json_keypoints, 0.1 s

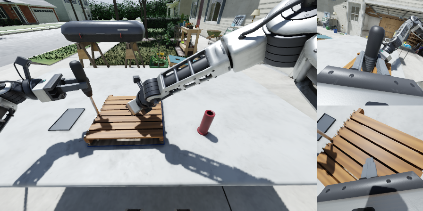R 493 109 69, 44 46 -77, 73 -69 0, 0. L 480 271 216, 35 -94 -2, -94 -35 0, 34. Base. Head 0 40. Camera 123 -1 404, 77 0 -64, 0 -100 0
{"right": {"points": [441.0, 54.4, 162.2, 486.1, 116.2, 69.2, 500.7, 102.5, 69.3]}, "left": {"points": [438.0, 383.6, 218.2, 455.1, 261.9, 215.9, 505.2, 280.7, 216.1]}, "base": [0.0, 0.0, 0.000], "head": [0.001, 0.696]}

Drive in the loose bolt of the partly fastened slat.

{"right": {"points": [441.7, 55.7, 151.9, 485.2, 116.5, 57.4, 500.0, 102.5, 57.5]}, "left": {"points": [439.5, 383.8, 213.0, 460.7, 263.7, 210.2, 501.7, 278.9, 210.0]}, "head": [0.003, 0.696]}
